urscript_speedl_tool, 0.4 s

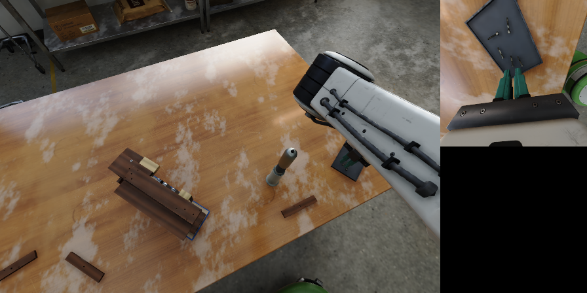R 454 670 295, 0 100 0, 51 0 -86, 10. Base. Head -24 62. Camera 716, 0 88 47, 100 0 0

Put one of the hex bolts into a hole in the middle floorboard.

speedl(in_tool([0.001, -0.002, 0.030, 0.00, 0.00, 0.00]), a=5)
rq_move(227)
set_base([0.000, 0.000, 0.000])
set_head([0.00, 0.00])
